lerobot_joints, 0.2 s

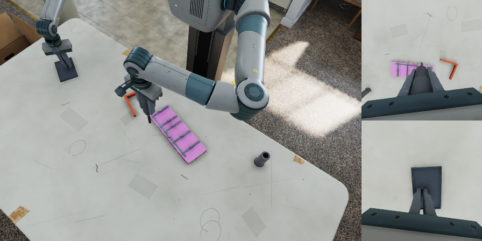R joints 51 67 -71 93 -106 74 -25, 536 -508 15, 0 0 -100, 79 -62 0, 8. L joints 85 33 -79 107 -91 99 -106, 572 130 260, -1 0 -100, 0 -100 0, 37. Torso joints 736. Base. Camera 890 502 1056, -39 -26 -88, -60 80 3
{"right_j1.pos": 51.5, "right_j2.pos": 66.9, "right_j3.pos": -71.1, "right_j4.pos": 93.2, "right_j5.pos": -105.8, "right_j6.pos": 73.9, "right_j7.pos": -25.3, "right_grip.pos": 6, "left_j1.pos": 85.5, "left_j2.pos": 32.5, "left_j3.pos": -79.0, "left_j4.pos": 107.4, "left_j5.pos": -90.9, "left_j6.pos": 99.3, "left_j7.pos": -105.6, "left_grip.pos": 29, "t1.pos": 735.9, "forward.pos": 0.0, "left.pos": 0.0, "turn_left.pos": 0.0}

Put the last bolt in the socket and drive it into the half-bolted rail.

{"right_j1.pos": 51.4, "right_j2.pos": 66.9, "right_j3.pos": -71.2, "right_j4.pos": 92.9, "right_j5.pos": -105.7, "right_j6.pos": 73.8, "right_j7.pos": -25.6, "right_grip.pos": 2, "left_j1.pos": 85.6, "left_j2.pos": 32.5, "left_j3.pos": -78.9, "left_j4.pos": 107.4, "left_j5.pos": -90.8, "left_j6.pos": 99.4, "left_j7.pos": -105.6, "left_grip.pos": 0, "t1.pos": 735.9, "forward.pos": 0.0, "left.pos": 0.1, "turn_left.pos": 0.0}
